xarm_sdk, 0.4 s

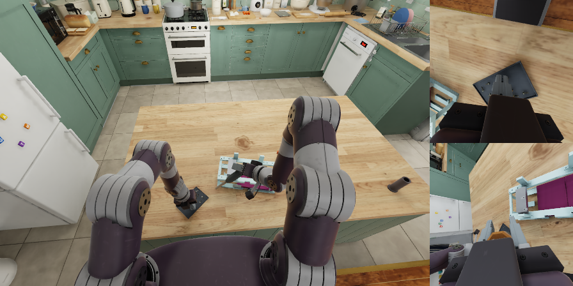R 447 -150 247, 65 44 -62, -3 -80 -60, 35. L 376 72 37, -4 -24 -97, -2 97 -24, 2. Base. Camera 21 -8 934, 64 -6 -76, -9 -100 0
right.set_servo_cartesian([446.8, -149.6, 246.9, -135.8, -30.3, -28.6])
right.set_gripper_position(321)
left.set_servo_cartesian([376.4, 72.2, 36.6, -166.0, -2.5, -179.3])
left.set_gripper_position(16)
base.move(0.0, 0.0, 0.0)

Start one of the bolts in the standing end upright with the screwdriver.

right.set_servo_cartesian([445.3, -109.8, 204.8, -138.0, -32.5, -26.5])
right.set_gripper_position(232)
left.set_servo_cartesian([395.3, 50.7, 37.7, -158.0, 12.7, -211.4])
left.set_gripper_position(1)
base.move(-0.1, 0.1, 0.0)
